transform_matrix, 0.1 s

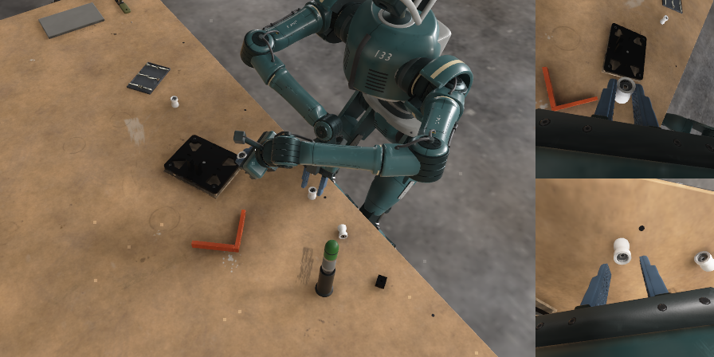R 370 119 52, 25 11 -96, -38 92 0, 42. L 563 68 262, 10 -70 -70, -90 -37 24, 23. Base. Camera 988 813 1256, -34 -52 -78, -83 55 0
right matrix: -0.888 -0.383 0.254 0.370 -0.368 0.924 0.107 0.119 -0.275 0.001 -0.961 0.052; gripper: 0.042
left matrix: 0.432 -0.896 0.100 0.563 -0.608 -0.371 -0.702 0.068 0.667 0.242 -0.705 0.262; gripper: 0.023
base: 0.000 0.000 0.000

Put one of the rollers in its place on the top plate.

right matrix: -0.888 -0.383 0.253 0.370 -0.368 0.924 0.107 0.119 -0.275 0.002 -0.961 0.052
left matrix: 0.319 -0.931 0.175 0.578 -0.554 -0.333 -0.763 0.019 0.769 0.147 -0.622 0.262; gripper: 0.015
